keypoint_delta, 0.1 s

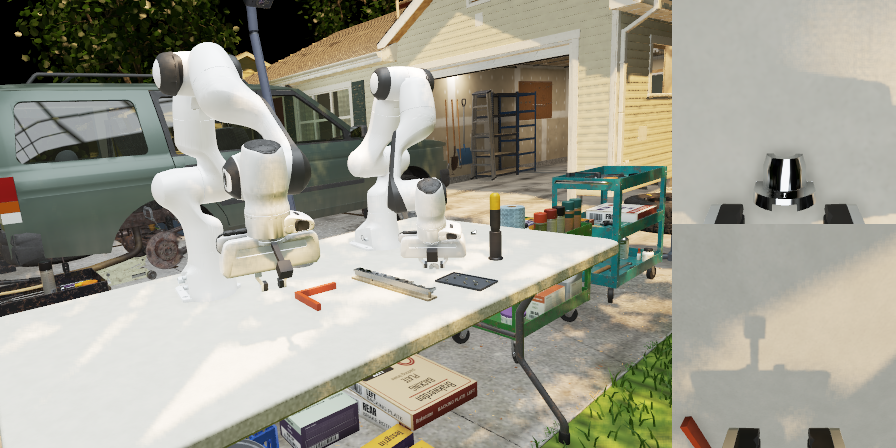R -151 287 922, -5 99 12, -92 0 -39, 24. L 279 426 1446, 8 94 33, 97 0 -24, 40. Camera 447, -1 19 98, 100 8 0

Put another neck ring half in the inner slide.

R500500500 L500505499501500500501500500
